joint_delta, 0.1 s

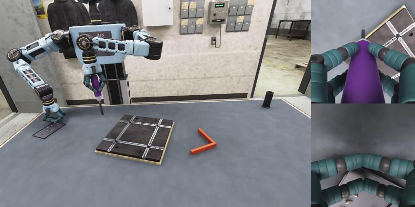R joints 44 70 -87 118 -123 66 133, 314 -283 3, -5 -1 -100, -20 98 0, 0, tips 19 -5 108, 19 5 108, -19 5 108, -19 -5 108. L joints 79 30 -76 109 84 -101 21, 411 60 252, 0 0 -100, -54 84 0, 10, tips 18 13 129, 19 -13 129, -19 -11 129, -19 11 129. Torso joints 730. Base. Camera 1162 385 548, -89 -4 -46, -2 100 -5

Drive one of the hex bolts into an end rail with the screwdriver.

R510514509522513516499500t500506496i500491493m500491493r500509493 L501500501500501499500490t499489495i506518492m506514493r506486494 B500500500
